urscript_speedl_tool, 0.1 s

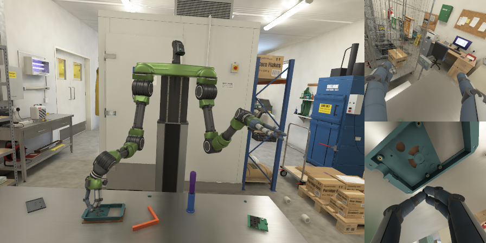R -403 599 869, 8 91 -40, 92 -22 -32, 0, tips 0 -8 144, 12 7 146, -12 7 146. L 432 181 853, 62 29 -72, -70 -19 -68, 126, tips 0 75 146, 12 -74 147, -12 -74 147. Base. Camera 1433, 1 17 99, 100 -6 0

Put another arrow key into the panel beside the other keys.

speedl(in_tool([0.047, 0.000, -0.004, 0.18, 0.37, -0.56]), a=5) # right
rq_move(255) # right
set_thumb([0.000, 0.000, 0.000]) # right
set_index([0.000, 0.000, 0.000]) # right
set_middle([0.000, 0.000, 0.000]) # right
speedl(in_tool([0.000, 0.000, 0.000, 0.00, 0.00, 0.00]), a=5) # left
rq_move(0) # left
set_thumb([0.000, 0.000, 0.000]) # left
set_index([0.000, 0.000, 0.000]) # left
set_middle([0.000, 0.000, 0.000]) # left
set_base([0.000, 0.000, 0.00])
